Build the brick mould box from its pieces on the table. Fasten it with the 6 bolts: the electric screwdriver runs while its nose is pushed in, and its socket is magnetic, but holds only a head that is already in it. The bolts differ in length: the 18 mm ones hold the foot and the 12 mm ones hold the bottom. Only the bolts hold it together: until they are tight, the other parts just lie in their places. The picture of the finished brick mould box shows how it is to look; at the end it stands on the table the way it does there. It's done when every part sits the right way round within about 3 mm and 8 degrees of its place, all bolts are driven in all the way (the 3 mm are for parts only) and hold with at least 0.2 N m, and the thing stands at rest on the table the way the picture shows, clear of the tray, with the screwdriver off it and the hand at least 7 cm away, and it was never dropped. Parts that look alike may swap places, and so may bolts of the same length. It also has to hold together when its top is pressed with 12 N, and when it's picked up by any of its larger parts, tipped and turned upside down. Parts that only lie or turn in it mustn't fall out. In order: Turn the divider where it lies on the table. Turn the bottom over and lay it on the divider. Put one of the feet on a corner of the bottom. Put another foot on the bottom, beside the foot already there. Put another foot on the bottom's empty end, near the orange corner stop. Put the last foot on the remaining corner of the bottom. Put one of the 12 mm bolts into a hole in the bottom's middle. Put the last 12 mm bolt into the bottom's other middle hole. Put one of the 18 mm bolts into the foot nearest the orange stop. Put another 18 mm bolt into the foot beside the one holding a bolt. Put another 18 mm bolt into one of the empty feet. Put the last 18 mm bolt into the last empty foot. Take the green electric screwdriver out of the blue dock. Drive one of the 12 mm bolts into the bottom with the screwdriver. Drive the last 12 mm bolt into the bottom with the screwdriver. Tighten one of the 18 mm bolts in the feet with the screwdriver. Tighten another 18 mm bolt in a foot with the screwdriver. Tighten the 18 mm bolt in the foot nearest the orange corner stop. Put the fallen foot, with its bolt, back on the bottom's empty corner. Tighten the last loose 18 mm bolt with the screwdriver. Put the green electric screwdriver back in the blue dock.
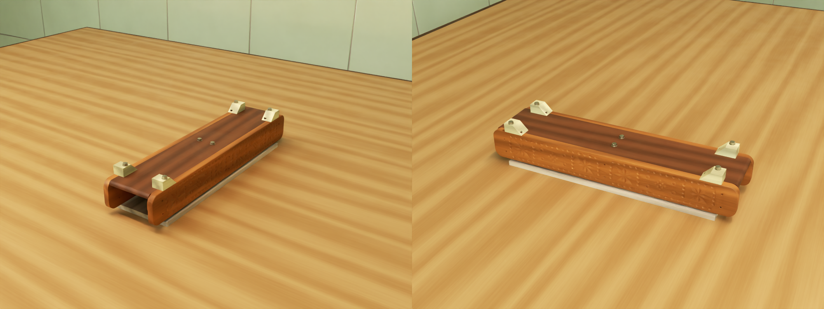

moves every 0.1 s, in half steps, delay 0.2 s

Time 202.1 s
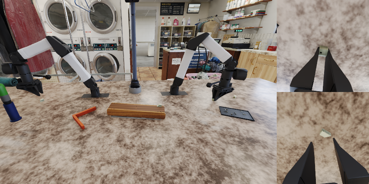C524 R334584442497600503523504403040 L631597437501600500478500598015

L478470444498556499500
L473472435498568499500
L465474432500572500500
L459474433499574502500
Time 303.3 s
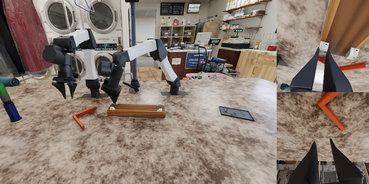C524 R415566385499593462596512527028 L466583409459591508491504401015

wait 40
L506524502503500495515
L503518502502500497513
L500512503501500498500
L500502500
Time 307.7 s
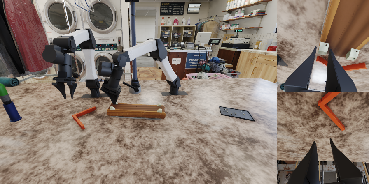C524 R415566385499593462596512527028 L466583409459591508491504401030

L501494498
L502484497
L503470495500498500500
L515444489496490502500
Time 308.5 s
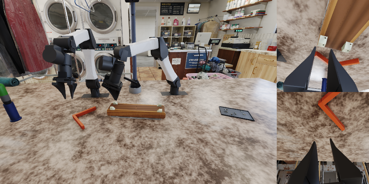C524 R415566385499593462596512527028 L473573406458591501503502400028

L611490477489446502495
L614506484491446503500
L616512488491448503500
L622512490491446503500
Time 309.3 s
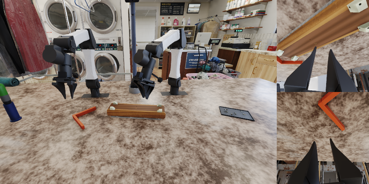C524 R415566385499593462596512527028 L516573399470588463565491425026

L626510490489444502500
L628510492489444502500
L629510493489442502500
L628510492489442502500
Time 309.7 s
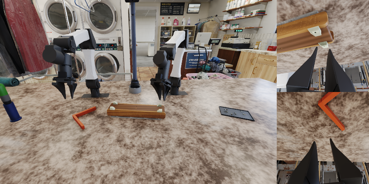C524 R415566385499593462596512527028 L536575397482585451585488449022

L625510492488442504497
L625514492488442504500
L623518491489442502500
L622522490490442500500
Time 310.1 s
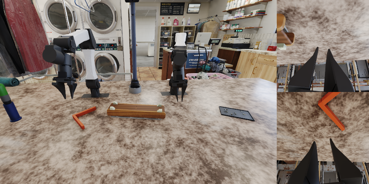C524 R415566385499593462596512527028 L560577395501582442598487484019

L620520489492442501500
L622512490492444501500
L624508494490444500496
L625504495490444500500
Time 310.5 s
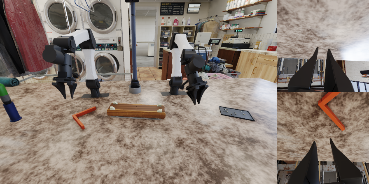C524 R415566385499593462596512527028 L586580392525577442596488525019

L625502495490444500497
L628500494490444500500
L629494493488446499500
L631492494486446500500
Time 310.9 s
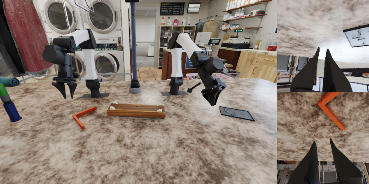C524 R415566385499593462596512527028 L609581393544575450581491557014

L631494494486446500500
L624502494488448499500
L617514494490452500500
L602524498491458499500
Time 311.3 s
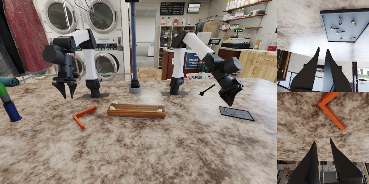C524 R415566385499593462596512527028 L629581392557572460561496579014

L584530502491466499500
L560530505494476498500
L544528506497482498500
L527526507498488499500
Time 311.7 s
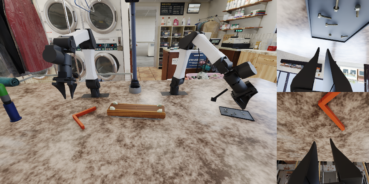C524 R415566385499593462596512527028 L646587393565570472540500592014

L517522507498492499500
L511520505498494499500
L507520507500494500500
hold
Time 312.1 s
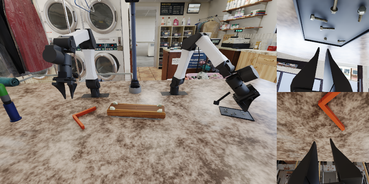C524 R415566385499593462596512526028 L650590393567569474536501593014

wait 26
L501514508
hold
hold
hold
hold
hold
hold
hold
hold
hold
hold
hold
hold
hold
hold
hold
L503518507
L504526508
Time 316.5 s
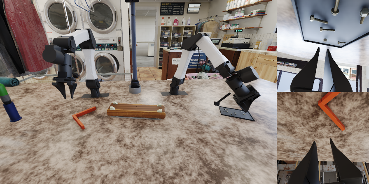C524 R415566385499593462596512526028 L650590393567569474535501594014

L504530508502494501500
L503530509
L503526507
L501522506
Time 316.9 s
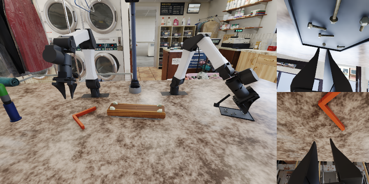C524 R415566385499593462596512526028 L650593394567570475534500594014

L501518506
hold
hold
L500514507502496501492
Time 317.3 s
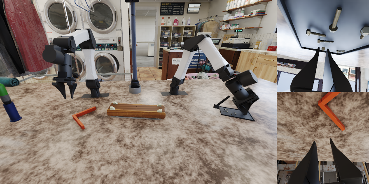C524 R415566385499593462596512526028 L650595393567569475534501594014

hold
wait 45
R503496500498500499500 L497506505502498501500
R522492500501496491500 L493480495500500500500
R544492506505492482500 L485450490499500502500
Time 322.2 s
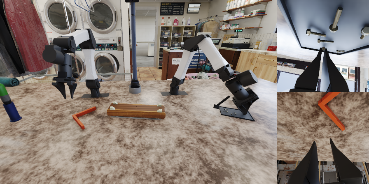C524 R415566385500593462596511527028 L650595393568569475534501594006

R576504514511486466500 L460430484497502508500
R600518521516482455500 L434420479496502512500
R616522520518480447500 L409434480499502519500
R624522521516480443500 L390456487503504524500
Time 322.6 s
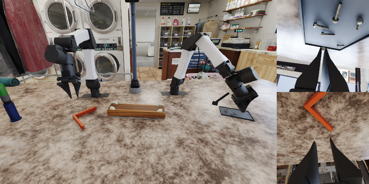C524 R427567388520593468593492535028 L643588392563574476535501594006

R630526523518478439500 L380476494508504527500
R635526523521478439500 L374486500509504528500
R631524518520478440500 L375486498508504527500
R627518518517480441500 L373486497508504527500
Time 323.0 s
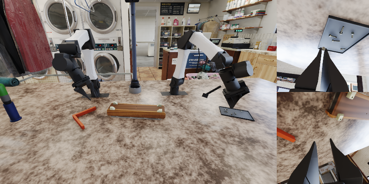C524 R448570391552583480580460544028 L624584391550584478536502593006

R616514520517482444500 L371490496509504528500
R606512523518480449500 L369492496513502531500
R587512526518482457500 L372492498514502529500
R571512528516482463500 L372492501514502529500
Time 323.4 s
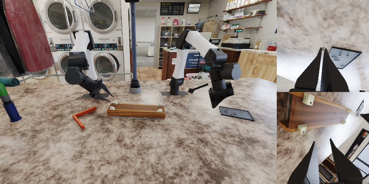C524 R473572394583556498550427547028 L596583391530594485538502592006

R549512527514486473500 L373496504517502529500
R534510521511488481500 L371494503517502529500
R519508515 L367490502517502529500
R508506510506496495500 L367486505515502527500
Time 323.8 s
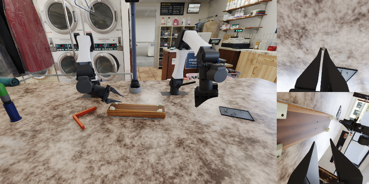C524 R483574397591540508532417546028 L576582392514599492539501592006

L372486506515502527500
L372488506514502529500
L373490504515502527500
L370490505517502529500
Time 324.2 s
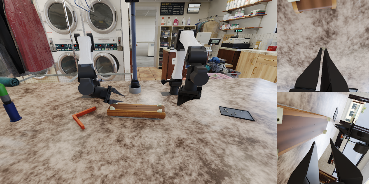C524 R484574398592537510529416546028 L549580392494600502541501591006

L372490506517502529500
L372490506517502529500
L373490504515502527500
L375494501513502526500
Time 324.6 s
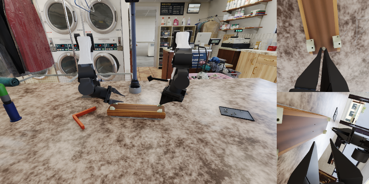C524 R484574398592537510529416546028 L525578393476596511543500590006

L392498501511502522500
L410506500511502520500
L436516504510502514500
L454524507510500510500
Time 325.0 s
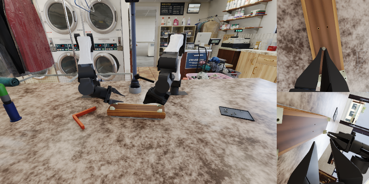C524 R484574398592537510529416546028 L505577394462591519544500590006

L468522504507500507500
L478520504
L484520506505500503500
L490522508
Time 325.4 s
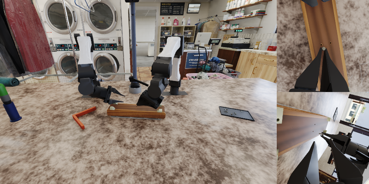C524 R484574398592537510529416546028 L499580394458588521545500589006

hold
hold
hold
hold
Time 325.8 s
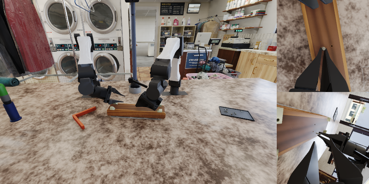C524 R484574398592537511529416546028 L498581395457588522545499589006

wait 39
L498510503506498499500
L496510502510500500500
L496512502511500498500
L496512502
L497510500
L497512500
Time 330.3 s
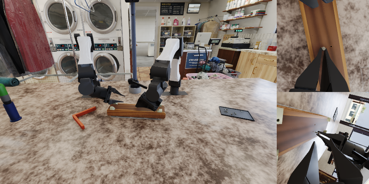C524 R484574398592537511529416546028 L499583395458587526545495589006

L498514503
L498516503
L499516502
L494512501503500500500
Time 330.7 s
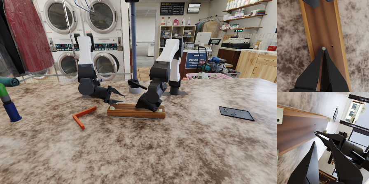C524 R484574398592537511529416546028 L498583395458587525545496589006

L497508498
L503508495
L508504496500500500500
L506496499497500500500
L503492502496500502500
L497492508499500502500
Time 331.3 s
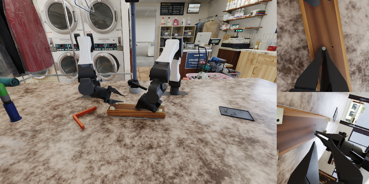C524 R484574398592537511529416546028 L499584394458587525545496589006

L498496506
L505508496501500498500
L507514493
L503514495
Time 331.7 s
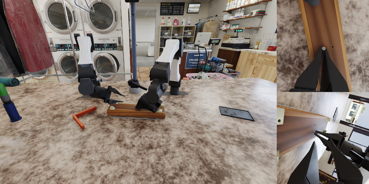C524 R484574398592537511529416546028 L498584395458587525545496589006

hold
L503514495502500497500
hold
hold
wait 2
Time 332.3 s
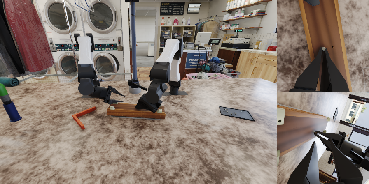C524 R484574398592537511529416545028 L499584394458587525545496589006

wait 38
L498510499501498498500
L493506503504498501508
L493504503
hold
L497494500499500502500
L498478499496500502500
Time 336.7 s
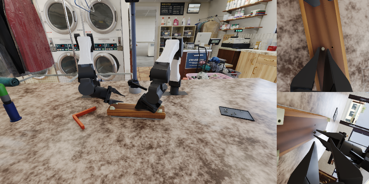C524 R484574398592537511529416545028 L498584395458587526544495589014

L500466500
L501456498
L515444493492504501500
L538438487487508501500
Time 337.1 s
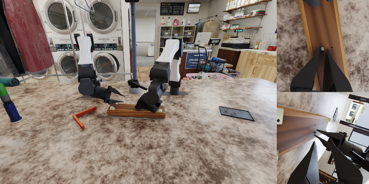C524 R484574398592537511529416545028 L499583395458587526544494590014

L574448488485512497500
L604468494485518494500
L619486500486522492500
L625496506486526492500
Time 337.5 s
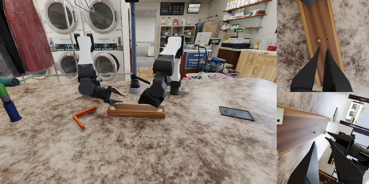C524 R484574398592537511529416545028 L508575394461589524549498587014

L625504514487526494500
L625508514487526494500
L627510513487526494500
L629512514487526494500
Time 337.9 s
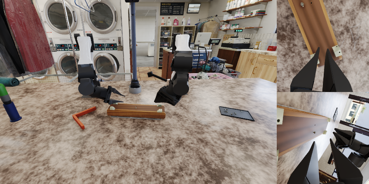C524 R484574398592537511529416545028 L527575394467592522561503579014

L629512514489526492500
L625510514490526493500
L619510507490526493500
L620514503490526493500
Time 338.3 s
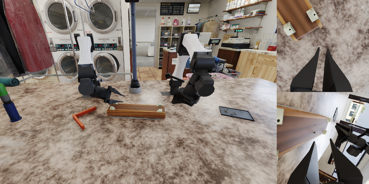C524 R484574398592537511529416545028 L551579395475595520573506568014

L622516500490526493500
L622514497490526493500
L624514496490528493500
L625514495490526493500
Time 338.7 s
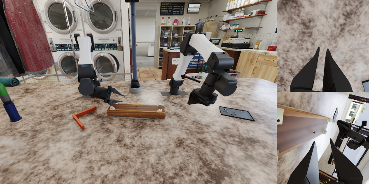C524 R484574398592537511529416545028 L576581396483597516585506552014

L627514496489526495500
L630514498487526494500
L631512504489526492500
L630512510490526493500
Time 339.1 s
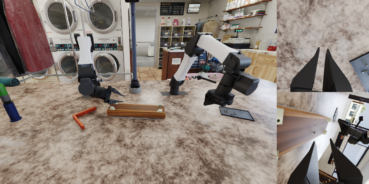C524 R484574398592537511529416545028 L599583397489599512593506536014

L630512510490526493500
L631512508490524493500
L627514503489524495500
L621516501489524495500
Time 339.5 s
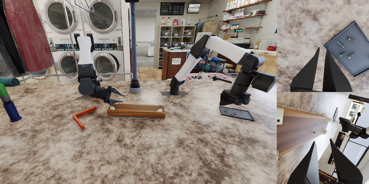C524 R484574398592537511529416545028 L622584398494600507598504520014

L605520503491522496500
L589524506493518495500
L565530509498512496500
L542534510500508497500
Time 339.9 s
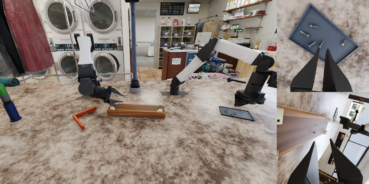C524 R484574398592537511529416545028 L641586399498600501600502507014

L528532509501506498500
L517530507
L507528507503502500500
L504526508
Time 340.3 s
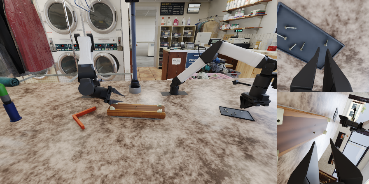C524 R484574398592537511529416545028 L650590401500600499600500500014

L504522508
hold
hold
hold
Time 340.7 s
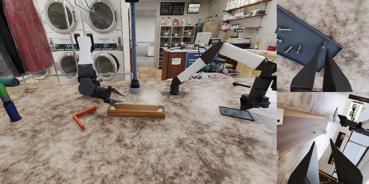C524 R484574398592537511529416545028 L651593401501600499600499500014

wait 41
L503512507
hold
hold
hold
hold
hold
hold
hold
hold
hold
hold
hold
hold
hold
hold
hold
hold
hold
hold
hold
hold
hold
hold
hold
hold
hold
hold
hold
hold
L505498503501502498500
L505472496498502496500
L505456496495506497500
L507458500494510498500
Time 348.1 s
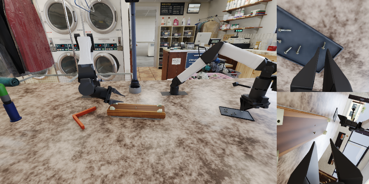C524 R484574398592537511529416545028 L651593401501600500600499500014

L504472498494516498500
L505486493495516497500
L505500493496514495500
L501514498500510497500
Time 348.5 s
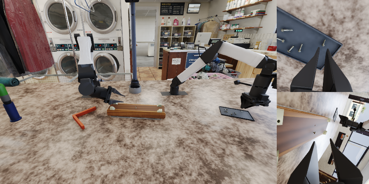C524 R484574398592537511529416545028 L651590400500600499600500492014

L496518502503506500500
L496516499503506500500
L498516499
hold
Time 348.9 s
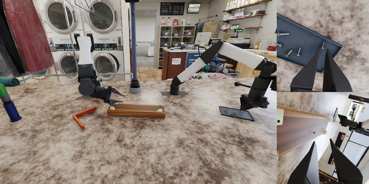C524 R484574398592537511529416545028 L651593400501600499599499488014

L497508500
L497506500503502500500
hold
hold
hold
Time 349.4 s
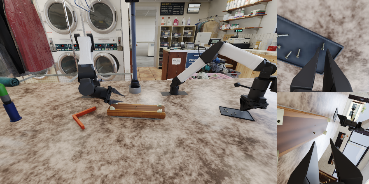C524 R484574398592537511529416545028 L651594400501600500599499487014

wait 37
L498508499
L497514500503500500500
L494522501503498500500
L494526501503496500500
L496524499
L498520499
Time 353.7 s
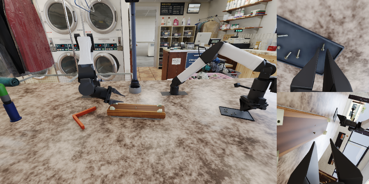C524 R484574398592537511529416545028 L650596400501600500599499488014

L497518500
L494518501503498502500
L494518501503498502492
hold
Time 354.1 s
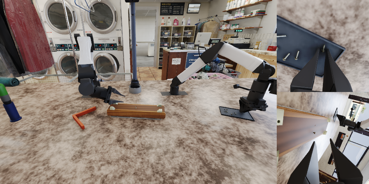C524 R484574398592537511529416545028 L651596400502600499599498489014

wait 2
L496514502
L497494500501500498500
L500476497498500496500
L502476497498508496500
L503480492498518496500
L505482489498530496500
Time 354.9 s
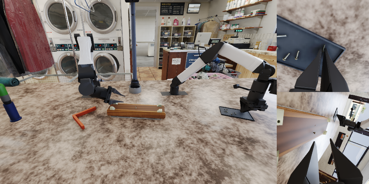C524 R484574398592537511529416545028 L650596400502600500599498489006

L505484486498534496500
L504484488498532496500
L500488490498526496500
L498500496500516497500
